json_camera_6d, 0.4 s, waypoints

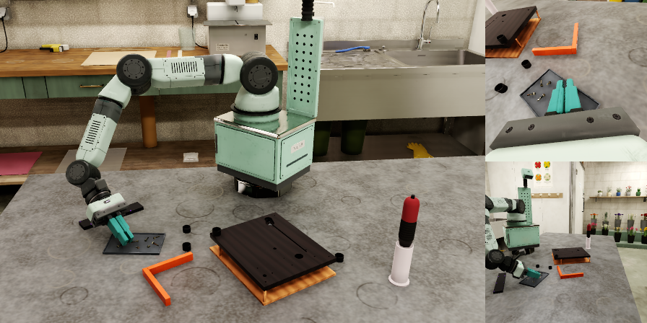R -304 200 1222, 61 73 -32, -69 29 -66, 6. Camera 712, 0 -92 -40
{"arm": {"position": [-0.304, 0.200, 1.222], "rotation": [0.385, -0.621, -0.683, -0.694, 0.293, -0.657], "gripper": 0.006}}

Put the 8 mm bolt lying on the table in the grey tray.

{"arm": {"position": [-0.304, 0.211, 1.228], "rotation": [0.385, -0.621, -0.683, -0.694, 0.293, -0.657], "gripper": 0.000}}
